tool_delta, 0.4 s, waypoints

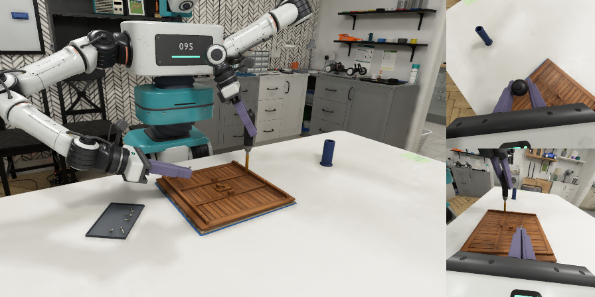R -88 351 744, 84 35 41, 44 0 -90, 2. L 103 284 938, 49 87 -3, -7 0 -100, 34. Base. Camera 457, 1 35 94, 100 -3 0

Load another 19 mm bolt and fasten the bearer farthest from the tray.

R501500500500500500498 L507531453491497518466 B500500500
